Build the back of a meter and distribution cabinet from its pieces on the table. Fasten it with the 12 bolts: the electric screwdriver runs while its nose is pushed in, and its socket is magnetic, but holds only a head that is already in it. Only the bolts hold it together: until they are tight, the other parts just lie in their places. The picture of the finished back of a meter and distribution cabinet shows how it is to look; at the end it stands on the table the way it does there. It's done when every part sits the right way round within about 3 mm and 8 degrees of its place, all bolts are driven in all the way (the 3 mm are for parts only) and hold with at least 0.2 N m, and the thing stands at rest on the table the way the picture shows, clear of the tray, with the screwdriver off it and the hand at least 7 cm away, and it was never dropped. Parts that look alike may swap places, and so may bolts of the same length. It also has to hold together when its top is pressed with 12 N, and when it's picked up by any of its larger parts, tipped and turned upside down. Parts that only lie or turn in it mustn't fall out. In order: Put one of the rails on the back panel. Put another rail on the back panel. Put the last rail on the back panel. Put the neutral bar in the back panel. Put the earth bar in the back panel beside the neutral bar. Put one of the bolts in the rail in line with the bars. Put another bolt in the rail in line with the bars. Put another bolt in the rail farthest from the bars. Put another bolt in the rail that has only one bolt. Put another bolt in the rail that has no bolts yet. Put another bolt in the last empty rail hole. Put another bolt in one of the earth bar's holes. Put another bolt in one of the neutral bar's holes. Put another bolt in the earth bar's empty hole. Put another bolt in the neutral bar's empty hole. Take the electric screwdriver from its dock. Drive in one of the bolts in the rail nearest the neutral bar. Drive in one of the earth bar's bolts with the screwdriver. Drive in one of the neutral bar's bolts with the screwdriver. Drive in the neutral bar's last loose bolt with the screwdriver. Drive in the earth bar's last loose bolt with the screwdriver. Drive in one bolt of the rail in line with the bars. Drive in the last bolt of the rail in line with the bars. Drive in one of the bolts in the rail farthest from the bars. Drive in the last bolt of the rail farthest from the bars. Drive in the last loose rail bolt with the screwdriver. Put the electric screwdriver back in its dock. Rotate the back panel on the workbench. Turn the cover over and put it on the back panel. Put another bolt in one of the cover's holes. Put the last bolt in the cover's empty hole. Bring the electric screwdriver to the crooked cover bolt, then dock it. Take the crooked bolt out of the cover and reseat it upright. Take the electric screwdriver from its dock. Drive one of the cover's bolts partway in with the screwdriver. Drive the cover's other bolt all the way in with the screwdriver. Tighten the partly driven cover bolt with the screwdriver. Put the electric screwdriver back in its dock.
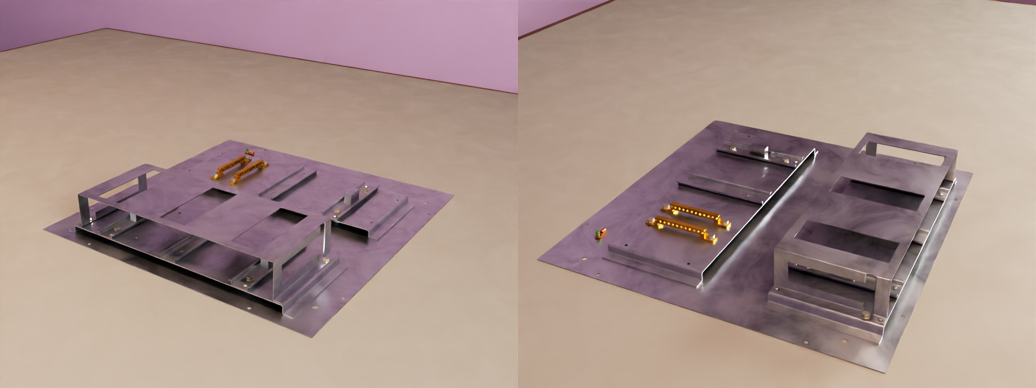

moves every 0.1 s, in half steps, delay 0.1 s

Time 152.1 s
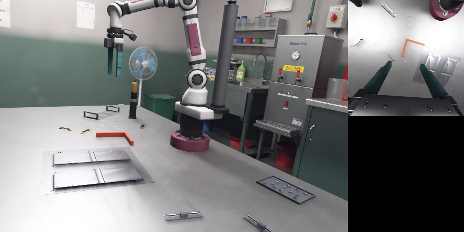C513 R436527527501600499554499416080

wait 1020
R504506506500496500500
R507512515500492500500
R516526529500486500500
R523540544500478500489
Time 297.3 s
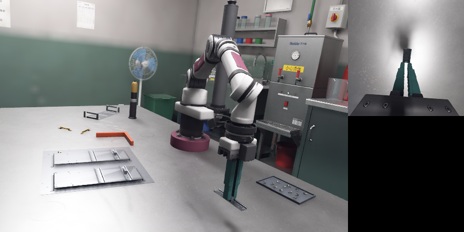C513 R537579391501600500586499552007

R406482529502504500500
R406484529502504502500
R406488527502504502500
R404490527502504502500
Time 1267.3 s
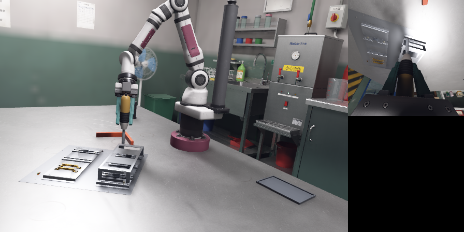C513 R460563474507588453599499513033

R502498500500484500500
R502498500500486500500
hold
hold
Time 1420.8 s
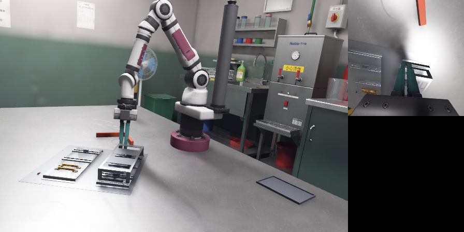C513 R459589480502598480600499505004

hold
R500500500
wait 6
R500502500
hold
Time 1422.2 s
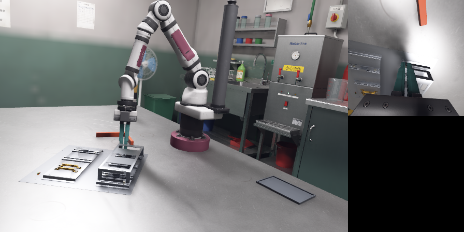C513 R459590480502598480600499505004

R500502498
R502502498
R502502500
hold
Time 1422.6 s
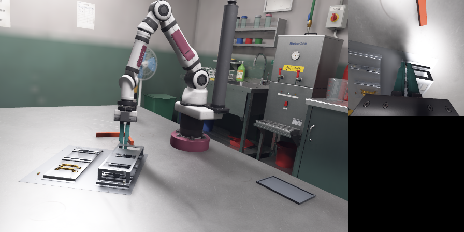C513 R459590480502598480600500505004

R500502500
hold
hold
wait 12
R500502498
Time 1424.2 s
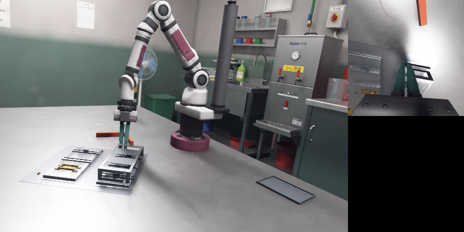C513 R459590480502598479600499505004

hold
hold
R502502500
hold
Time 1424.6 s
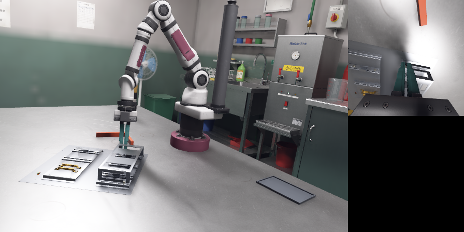C513 R459590480502598480600499505004

R500502502
hold
R498502500
R498502500502500500500
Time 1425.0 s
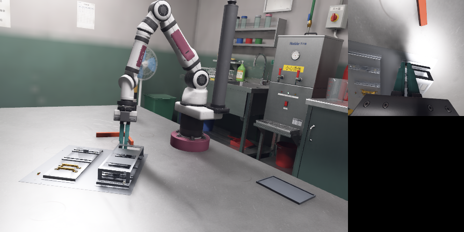C513 R459590480502598479600499505004

R500502498
hold
hold
R502502500
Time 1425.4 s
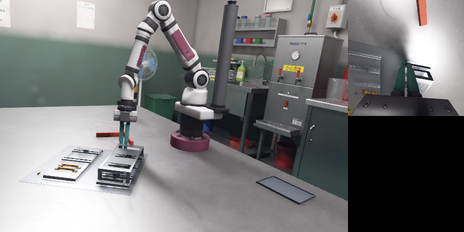C513 R459590480502598480600499505004

hold
R500502500
hold
hold
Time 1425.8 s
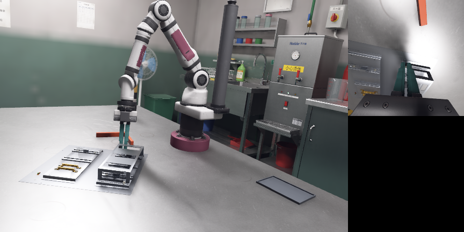C513 R459590480502598480600499505004

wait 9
R502502500
R502502502
R500502502
hold
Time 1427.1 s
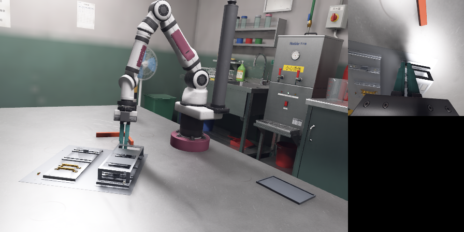C513 R459590480502598479600499505004

R498502500
hold
R500502498
hold
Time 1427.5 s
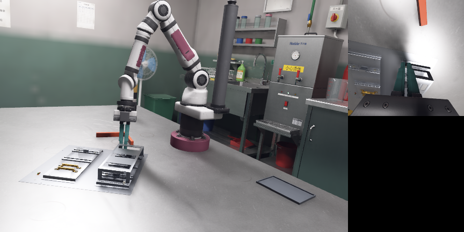C513 R459590480502598480600499505004

R502502500
hold
R500502500
hold
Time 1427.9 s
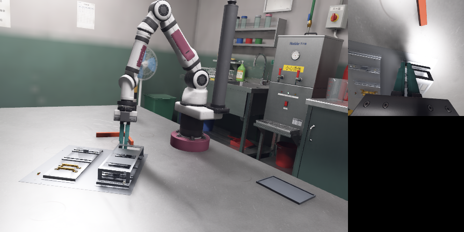C513 R459590480502598480600499505004

hold
hold
hold
hold
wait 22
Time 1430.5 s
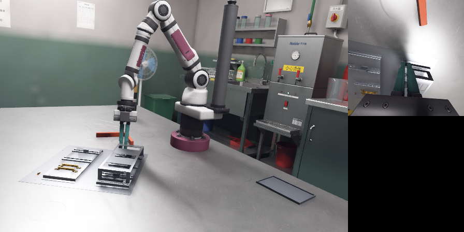C513 R459590480502598480600499505004

hold
hold
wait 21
R500502500500500500509
hold
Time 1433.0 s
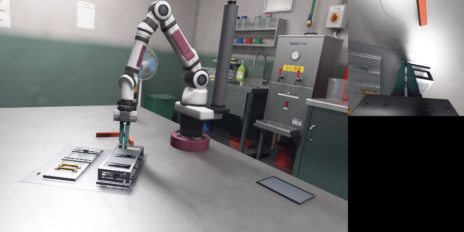C513 R459590480502598480600499505004

R500500500
hold
hold
R500500500500500500509
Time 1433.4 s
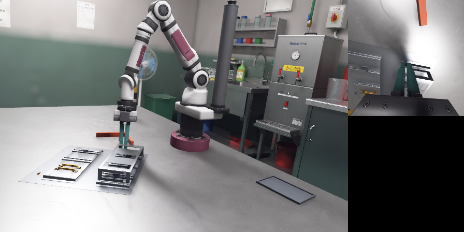C513 R459590480502598480600499505005

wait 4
R500500500500500500514
R500500500500500500508
R500500500500500500497
hold
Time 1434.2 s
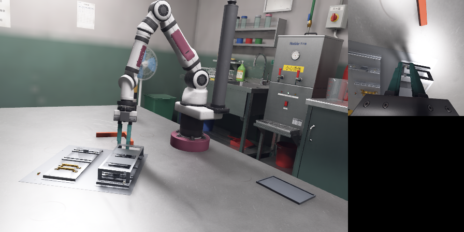C513 R459590480502598480600499505016

hold
R500500500500500500497
hold
hold
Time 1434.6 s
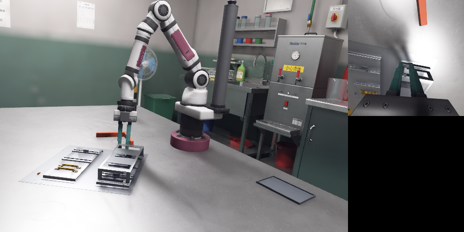C513 R459590480502598480600499505014

hold
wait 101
R500498500
R500492502
R500486504
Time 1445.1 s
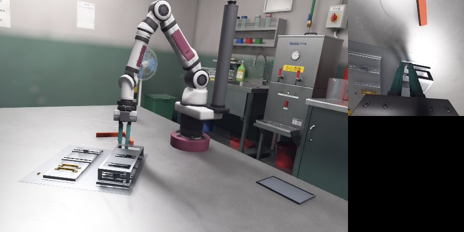C513 R459590480502598480600499505013

R500474504
R500462506
R495456518500502498500
R486458529500506498500
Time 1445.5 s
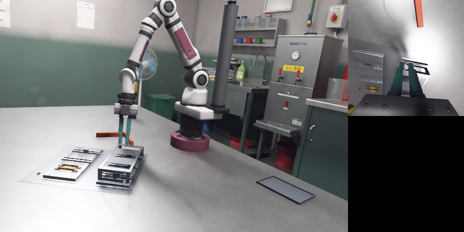C513 R459583481502598480600499505013

R475464546498510496500
R463470563498514496500
R460472575498516496500
R462474581500516496504
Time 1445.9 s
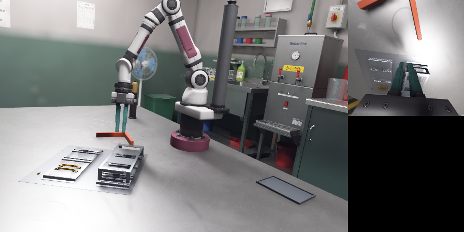C513 R453575493503597477600496497013

R462476583500516498500
R462476583502516500500
R466472586502516500500
R469470588502516500505
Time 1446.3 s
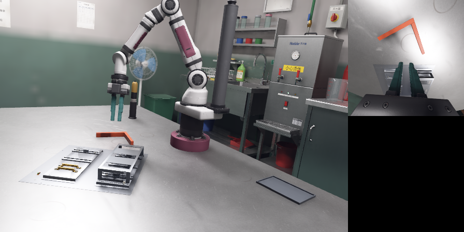C513 R445569511501597476599495485017

R475472590504514502500
R479472591504514502505
R481470593504514502500
R481470597504514504505
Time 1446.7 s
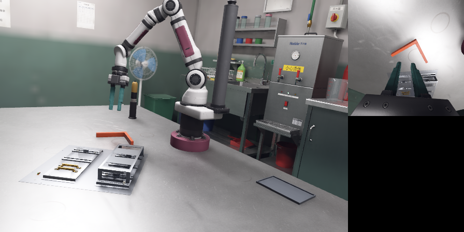C513 R439562530497597476596496474027

R485470597506514504500
R489468595506514504504
R493464594506514504500
R497462594506514504505
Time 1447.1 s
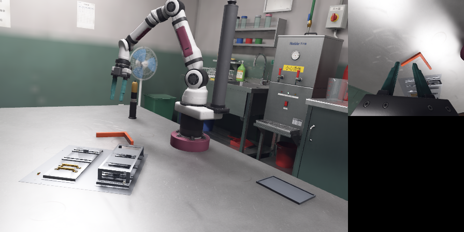C513 R436555551492597479593500464036

R499462592508512505500
R501466590508512503505
R505466591506512502500
R509466593506512504505
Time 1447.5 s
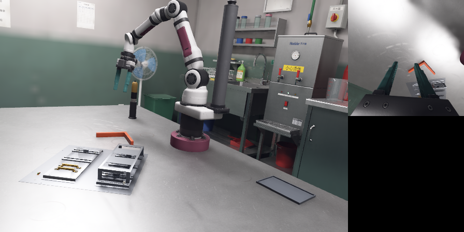C513 R436547570487598484589504455046

R513466593506512504500
R515466593506512502505
R517466592506512502500
R519468590506512502500
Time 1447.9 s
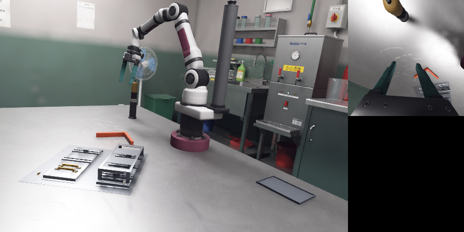C513 R439539590483598488585508448056

R523470590504512502500
R527474590502512502500
R536482589498510504500
R540490587496510504505
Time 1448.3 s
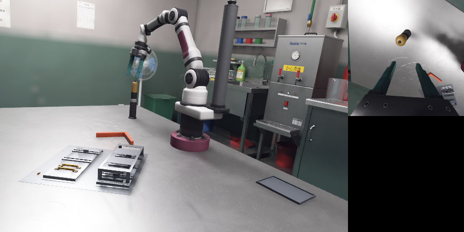C513 R445533610480598490580510440056

R538504583490510505500
R531520572483508507500
R518536555475504510497
R507550537471502512500
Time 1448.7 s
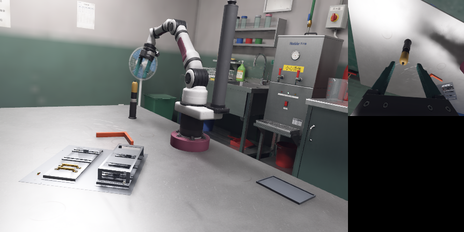C513 R452534626475595481575506435061

R499556516471502512500
R492554499477500510500
R490544493488500505500
R491530491494500502500
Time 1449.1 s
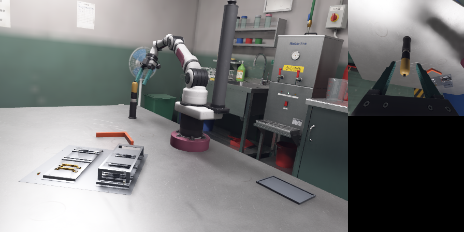C513 R451545629469588463575499434058

R492516493498500502500
R496508498
hold
hold
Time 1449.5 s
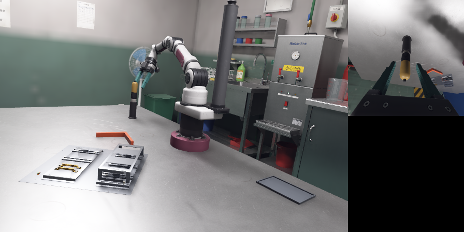C513 R450549627468587462575499434058

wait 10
R498502498
R498506496
R496514496
R491522491
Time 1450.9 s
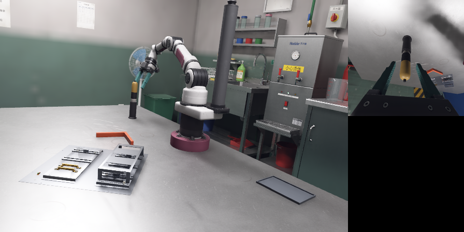C513 R450549627468587462575499434058

R487530487
R485538483
R483542481
R485540483
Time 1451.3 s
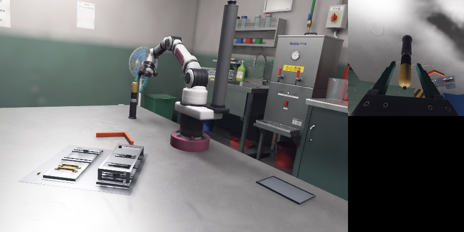C513 R447556624468587462575499434058

R487536485
R489530487
R491522489
R494514494
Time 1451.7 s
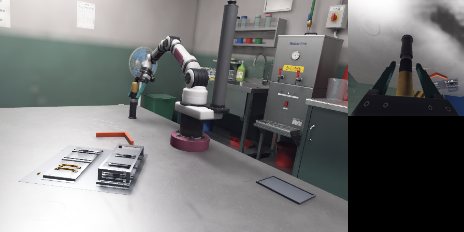C513 R444564621468587462575499434058

R496508498
R498504498
hold
R500500500
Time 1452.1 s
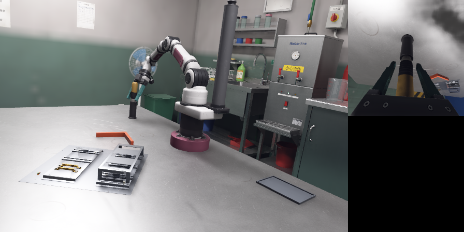C513 R443566620468587462575499434058

R500500500500500500460
R500500500500500500460
R500500500500500500460
R500500500500500500460
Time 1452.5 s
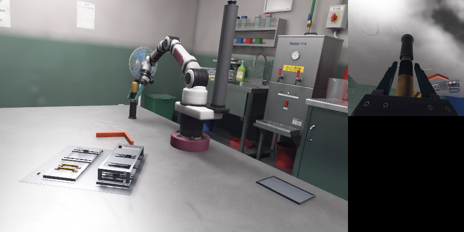C513 R443566620468587462575499434040

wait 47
R502498500
R502490500
R502478500
R500464500
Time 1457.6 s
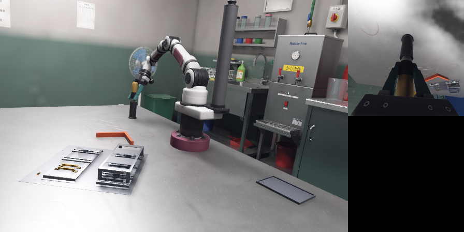C513 R444565620468587462575499434033

R498450500
R500440502
R500438500
R500438500
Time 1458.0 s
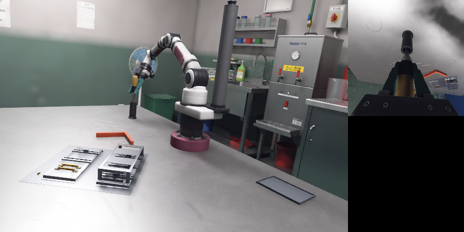C513 R444555620468587462575499434033

R500438500
R500440500
R501444492500498500500
R501452480500494500500
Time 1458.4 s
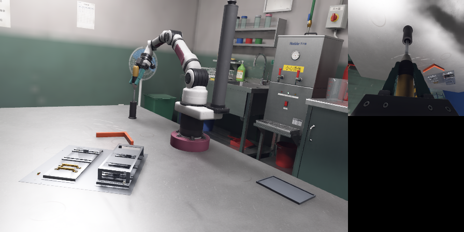C513 R444544620468587462575499434033

R505464462498488500500
R507480438498482500500
R508492416498476500500
R511500403498470500500
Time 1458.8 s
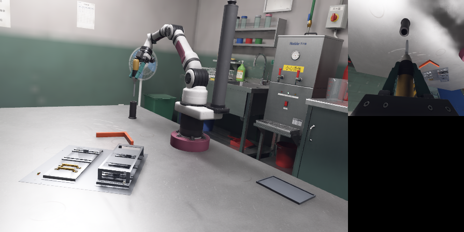C513 R444534612471587460580499440033

R512506397498468498500
R514508393496468498500
R514508393496468500500
R512508395496466500500
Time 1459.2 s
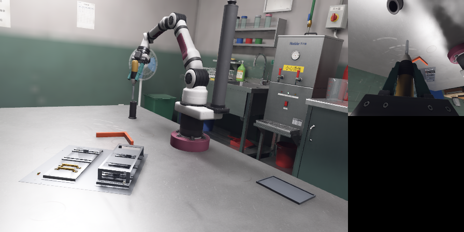C513 R447536590480587454591499459033

R512510395498466498500
R514510395498468498500
R514510395496468500500
R512510397496468500500
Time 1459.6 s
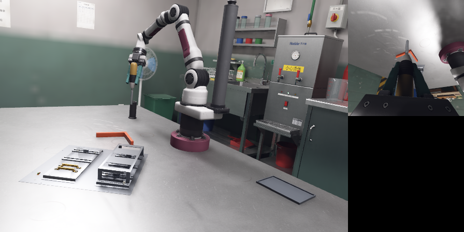C513 R450538567492586450598498481033

R512510399496470500500
R513510401498470500500
R513510403498470500500
R511512405496472500500
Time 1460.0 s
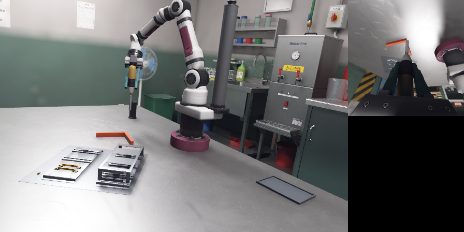C513 R453540547503586449600498502033

R511512405496472500500
R511512405496472502500
R511512407498472502500
R511512407498472500500
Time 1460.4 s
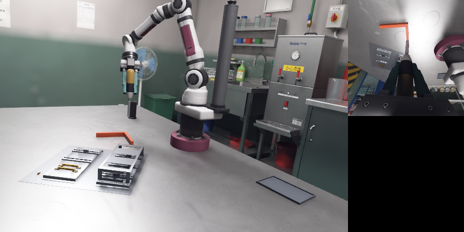C513 R456543524515585450597498526033

R511514407496472500500
R511514407496472500500
R511514407496472502500
R511516407496474502500
